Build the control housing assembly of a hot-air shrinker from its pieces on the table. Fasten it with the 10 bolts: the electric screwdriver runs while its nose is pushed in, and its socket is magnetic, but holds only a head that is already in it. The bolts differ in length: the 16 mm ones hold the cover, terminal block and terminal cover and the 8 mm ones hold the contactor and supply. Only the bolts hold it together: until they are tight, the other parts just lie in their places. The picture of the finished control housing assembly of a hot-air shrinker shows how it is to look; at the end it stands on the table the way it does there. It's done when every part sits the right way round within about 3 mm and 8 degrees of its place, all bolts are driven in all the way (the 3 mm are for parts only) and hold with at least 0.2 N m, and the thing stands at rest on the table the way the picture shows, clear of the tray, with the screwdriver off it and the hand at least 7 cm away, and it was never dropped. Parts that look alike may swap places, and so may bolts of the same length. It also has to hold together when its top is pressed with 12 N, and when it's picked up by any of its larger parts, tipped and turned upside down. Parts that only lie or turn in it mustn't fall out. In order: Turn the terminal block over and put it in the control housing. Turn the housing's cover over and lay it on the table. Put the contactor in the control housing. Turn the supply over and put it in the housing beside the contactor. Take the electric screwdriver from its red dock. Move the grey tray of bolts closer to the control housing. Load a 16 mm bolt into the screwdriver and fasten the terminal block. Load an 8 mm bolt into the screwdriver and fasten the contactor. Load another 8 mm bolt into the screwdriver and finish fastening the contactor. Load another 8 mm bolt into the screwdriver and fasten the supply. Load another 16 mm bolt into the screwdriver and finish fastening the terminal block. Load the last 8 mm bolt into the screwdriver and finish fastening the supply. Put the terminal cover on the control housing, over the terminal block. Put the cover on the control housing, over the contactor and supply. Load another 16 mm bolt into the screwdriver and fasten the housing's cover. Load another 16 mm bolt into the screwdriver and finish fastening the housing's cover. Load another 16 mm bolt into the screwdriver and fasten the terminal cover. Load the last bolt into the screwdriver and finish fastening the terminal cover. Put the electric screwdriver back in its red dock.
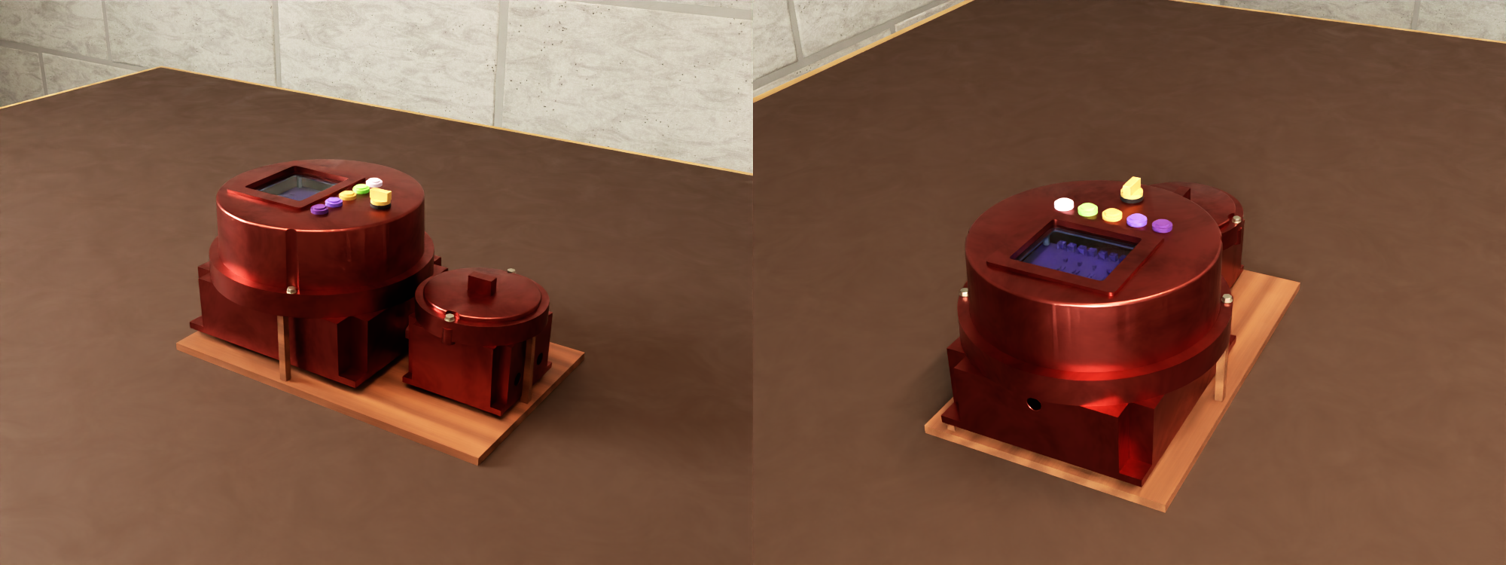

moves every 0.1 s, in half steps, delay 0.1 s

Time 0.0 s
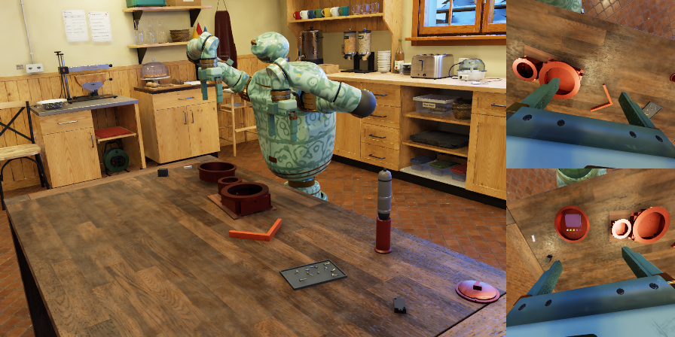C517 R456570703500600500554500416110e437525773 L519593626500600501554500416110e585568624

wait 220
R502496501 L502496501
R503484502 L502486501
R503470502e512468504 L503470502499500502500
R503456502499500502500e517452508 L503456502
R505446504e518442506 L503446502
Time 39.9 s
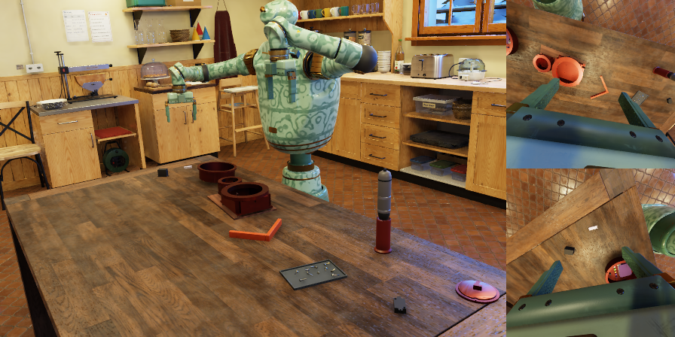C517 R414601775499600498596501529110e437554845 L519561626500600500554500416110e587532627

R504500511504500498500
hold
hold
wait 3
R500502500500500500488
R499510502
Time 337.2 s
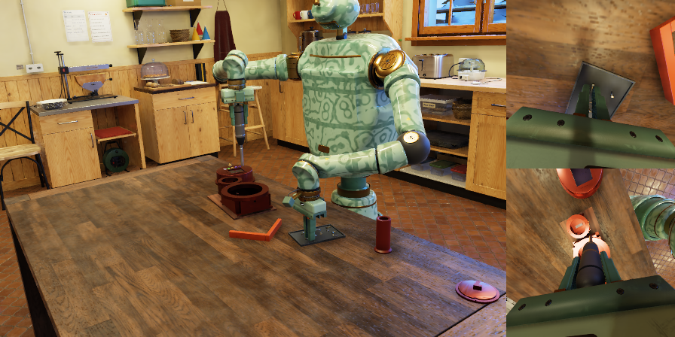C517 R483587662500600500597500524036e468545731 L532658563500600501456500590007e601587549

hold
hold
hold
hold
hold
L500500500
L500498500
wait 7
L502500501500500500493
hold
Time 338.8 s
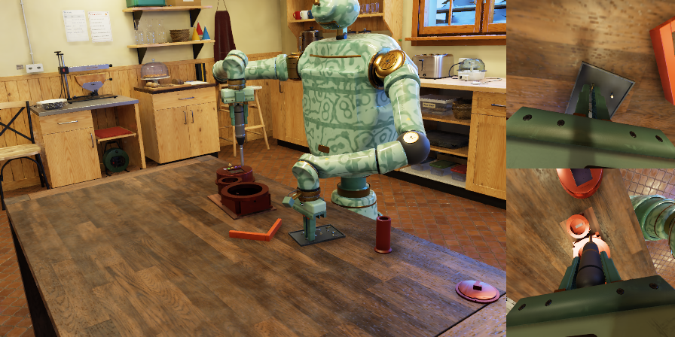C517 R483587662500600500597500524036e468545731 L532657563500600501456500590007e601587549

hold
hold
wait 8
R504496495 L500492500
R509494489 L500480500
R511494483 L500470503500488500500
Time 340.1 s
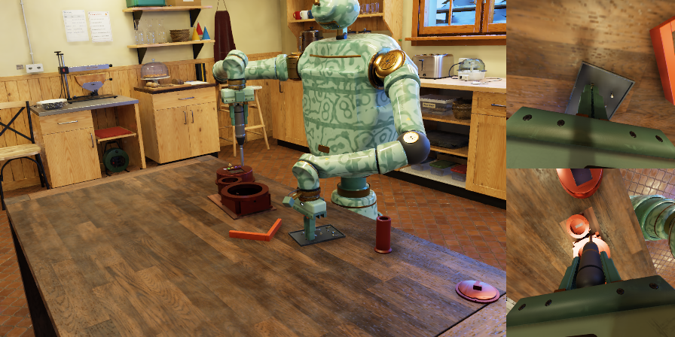C517 R483587661500600500597500524036e468545730 L532656563500600501456500590002e602586548

R513494480 L501470506500472500500
R513494477497500500500 L496472512500450500500
R513494477 L492478517500430500500
R513496477 L491482521500416500500
R514496475 L492482524501410498500
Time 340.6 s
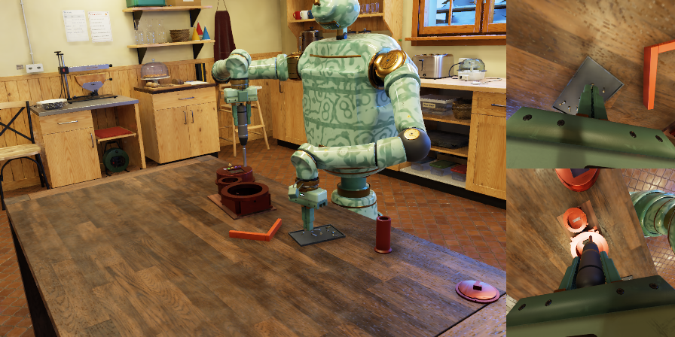C517 R486586655500600499597500524036e467544724 L531650566500600500423500563002e600585547

R514494475 L492480524501406498500
R513494477e497502470 L492480524500404500500
R514494478 L492482524500404500500
R517494478 L492482524500404500500e485502506
R514494478 L493482522500404500500
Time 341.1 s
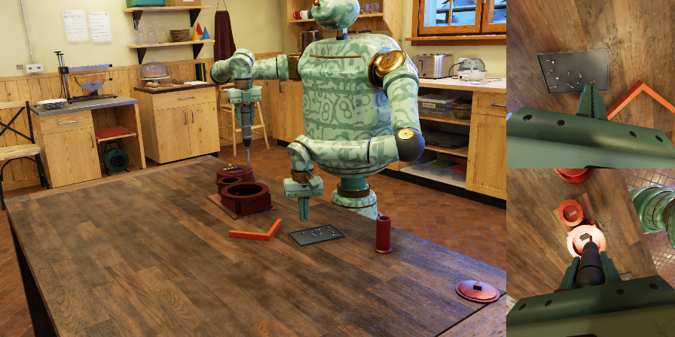C517 R489586649500600499597500524036e466544717 L529645572500600500401500489002e597585548

R514496478 L495484524500406500500
R514496478 L492486524500406500500
R513494477500502500500 L493488522501406498500
R514494478 L493490522501404498500
R514494478 L492490524500404500500
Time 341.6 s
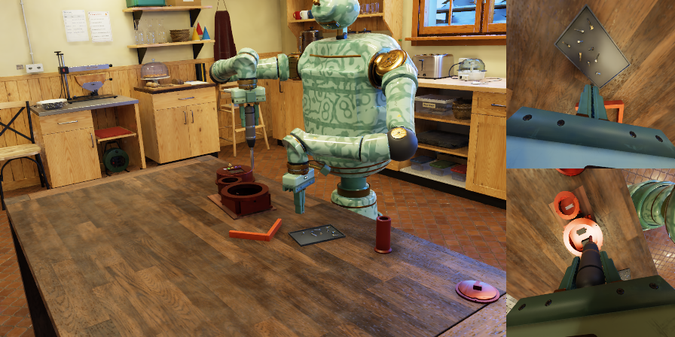C517 R493585642500600500597500523036e466542708 L526641578501600500453501412002e591584549

R515494477 L493490525502406497500
R514494475 L495490524504410491500e478498506
R513494477 L497492523508416483500
R513496477 L497492523511422479500
R514496475 L499494524516428472500
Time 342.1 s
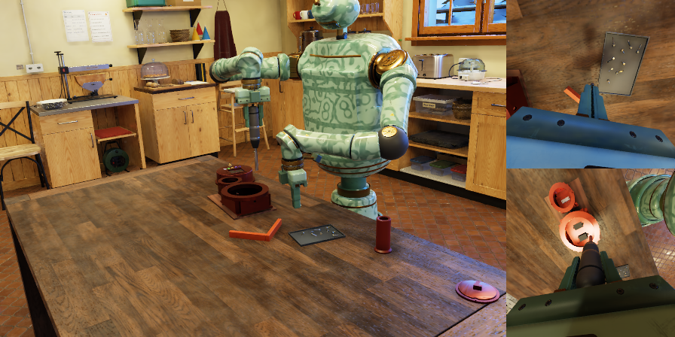C517 R496584636500600500597500523036e467541701 L525639585509599506534503406002e584582550

R515494477e506504472 L501494526522432469500
R515494477 L499494527526432469500
R514496478 L498492526529436475500
R514496478 L495492526534438478500
R514494475 L493494525537440481500e527522498
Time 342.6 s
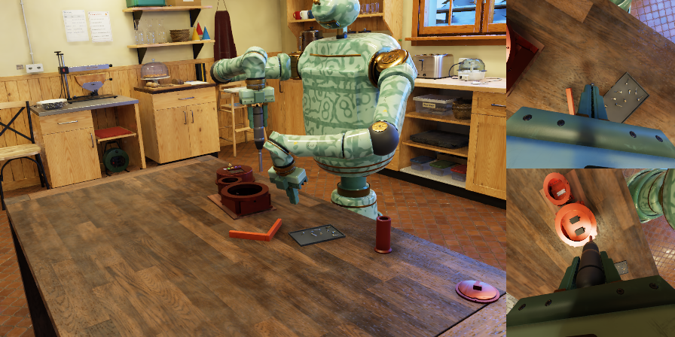C517 R500584630500600500597500523036e468541695 L524638591521591534580504440002e581580550

R514496475 L492494527541440486500
R513496477 L491492526541442489500
R513494480 L487490523542444494500
R514494478 L486490525544442498500
R515494477 L486490522543442503500
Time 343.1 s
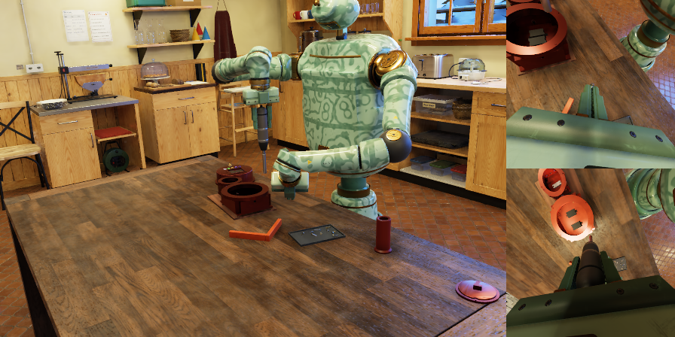C517 R503584623500600500597500523036e471540686 L521635598499566575600504499002e595588551

R515494477 L483490519544442508500
R514494478 L481490518542442514500
R514494478 L482490514540442520500
R514494478 L481490511537444521500
R513494477 L484490508534448518500
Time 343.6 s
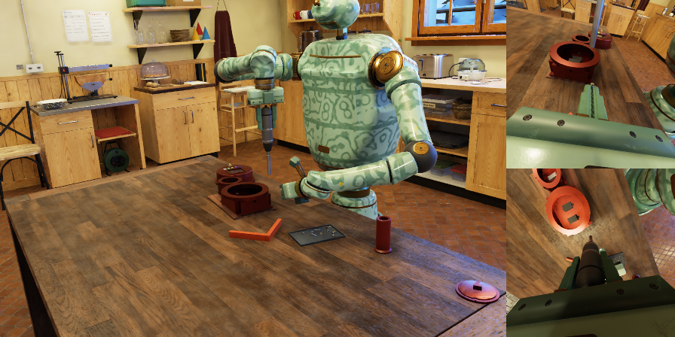C517 R507583617500600500597500523036e474539680 L516633602450531581586503551002e615599559

R513494477 L490492507528458516500
R514494478 L495496504517472511500
R514494478 L498498503510484507500
R513494477e513504477 L499498502
R513494477 Le503504510
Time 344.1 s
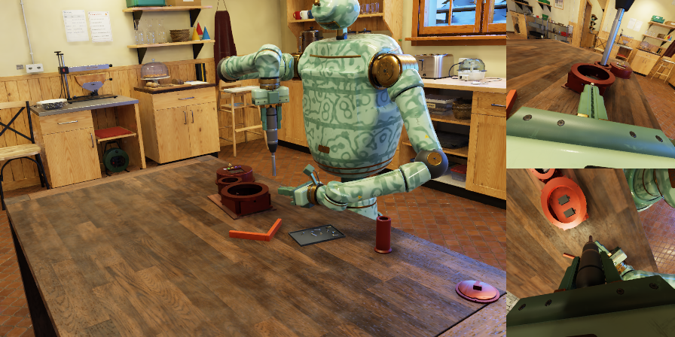C517 R510582610500600500597500523036e477538673 L514632603427510567568499574002e623606569

R514496478500502500500
R514496478
R514500478
R511504483
R503510492
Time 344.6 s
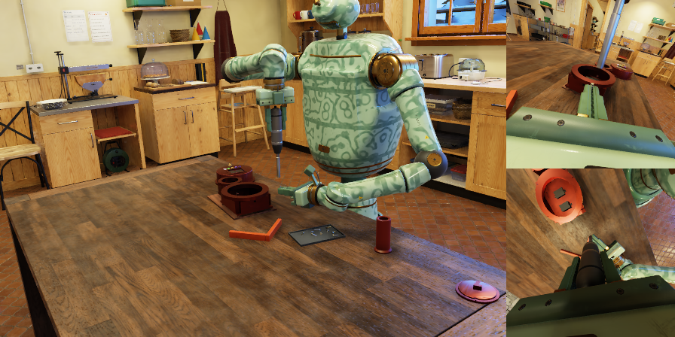C517 R514582604500600500597500522036e481539668 L514632603427510567568499574002e623606570

R501510498
R502508501
R502506501 L502498501500498500500
R500506503
R500504503
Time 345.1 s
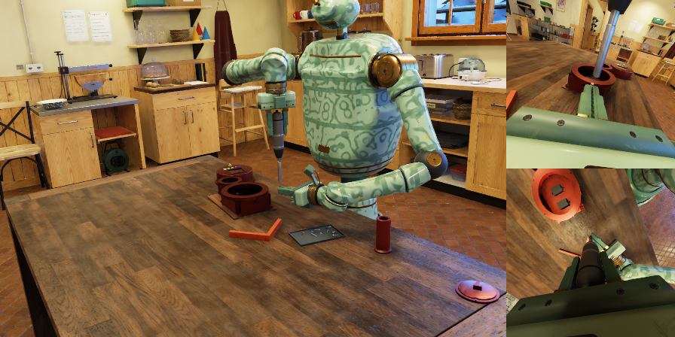C517 R514585603500600500597500522036e481541667 L514632603426510567567499574002e623606570

hold
hold
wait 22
R500498500
R500504500
R502508501
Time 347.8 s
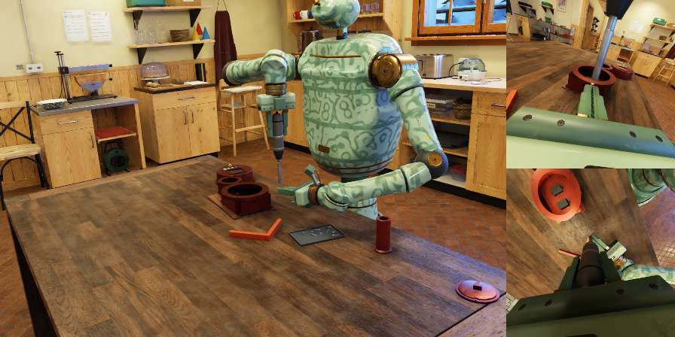C517 R514586603500600500597500522036e481542667 L514632603426510567567499574002e623606570

R502506501
R500502500
R500500500
R502500501
R502502501
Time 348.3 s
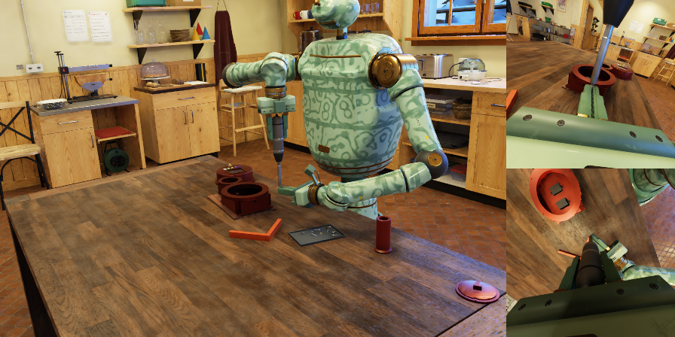C517 R514588603500600500597500522036e481543668 L514632603426510567567499574002e623606570

R502502501
R502502501
R502502501500488500500
R500502500500458500500e503528500
R500502500500432500500
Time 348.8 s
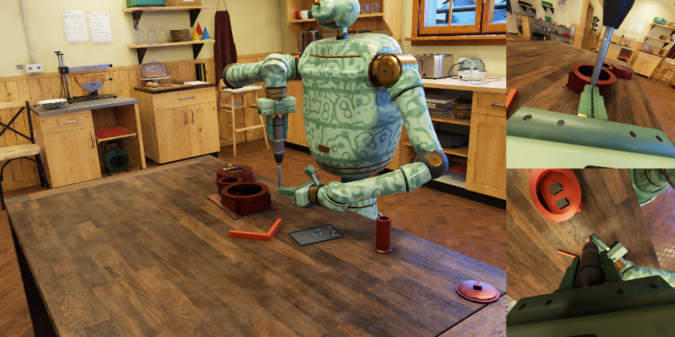C517 R514589603500600500595500530036e481546667 L514632603426511567567499574002e623606570

R500500500498422499500
R499500502500420500500
R500498503500420500500
R500498500500422500500e509534494
R500498500500422500500 L500498500
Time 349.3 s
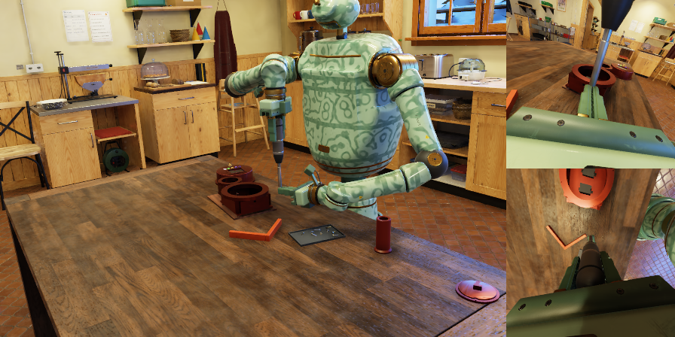C517 R514589603501600499551501586036e483554667 L514632603426511567567499574001e623606570

R501498498500446500500e504508498
R502498501500506500500
R503498502501558498500
R503498502501578498500
R502496501500578500500
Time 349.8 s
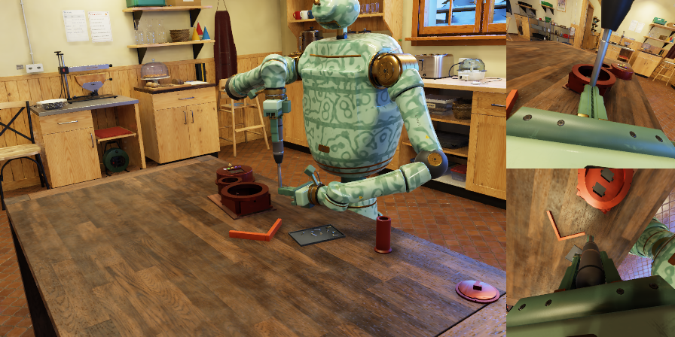C517 R514589603501600499543500590036e483552667 L514632603426511567567499574002e623606570

R502496501500580500500
R502496501501580498500e495472504
R502496501501578498500
R502496501500566500500
R502494501500536500500
